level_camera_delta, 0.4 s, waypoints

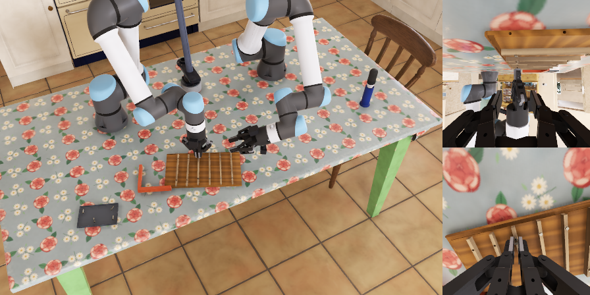R -114 1342 1217, 1 100 0, 98 -1 -22, 6. L 34 1298 1221, -93 37 0, 0 -1 -100, 48. Camera 2151, -1 73 68, 100 1 0

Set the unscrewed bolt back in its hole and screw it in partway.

R500500501500407500494 L500500500500500500500
